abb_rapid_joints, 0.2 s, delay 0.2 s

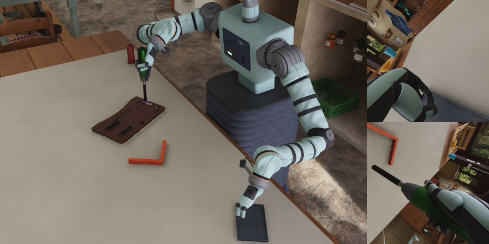R joints 79 38 -45 118 64 -108 15, 559 -44 320, 80 -38 -47, 34 92 -17, 0, tips 57 79 66, 17 28 69, 4 21 57. L joints 2 47 19 102 53 -77 48, 453 544 37, 8 2 -100, -88 -46 -8, 0, tips 14 -33 91, 16 -44 92, 6 -36 59. Torso joints 207. Base. Camera 1012 1149 1003, -40 -70 -59, -87 49 0
T_ROB_R: MoveAbsJ [78.7,37.5,-44.5,117.6,64.3,-108.2,15.2], vmax, fine, tool0;
T_ROB_R: g_MoveTo 0.0;
T_ROB_R: Set_thumb [56.9,79.3,66.0];
T_ROB_R: Set_index [17.3,28.3,69.4];
T_ROB_R: Set_middle [4.2,21.2,56.5];
T_ROB_L: MoveAbsJ [2.2,46.7,18.8,101.6,53.3,-77.4,47.7], vmax, fine, tool0;
T_ROB_L: g_MoveTo 0.0;
T_ROB_L: Set_thumb [14.5,-32.8,90.6];
T_ROB_L: Set_index [15.8,-43.9,91.6];
T_ROB_L: Set_middle [5.7,-36.2,59.4];
Set_torso [207.0];
Set_base [0.0,0.0,0.0];

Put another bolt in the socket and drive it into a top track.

T_ROB_R: MoveAbsJ [79.1,36.9,-44.7,117.2,64.5,-108.5,15.7], vmax, fine, tool0;
T_ROB_R: Set_thumb [54.1,79.5,68.0];
T_ROB_R: Set_index [17.3,26.9,63.3];
T_ROB_R: Set_middle [4.5,24.9,50.4];
T_ROB_L: MoveAbsJ [-1.1,45.4,18.7,109.3,51.9,-71.9,43.6], vmax, fine, tool0;
T_ROB_L: Set_thumb [14.5,-34.4,89.9];
T_ROB_L: Set_index [16.2,-42.0,90.3];
T_ROB_L: Set_middle [5.7,-36.2,59.6];
Set_base [0.2,0.1,0.0];
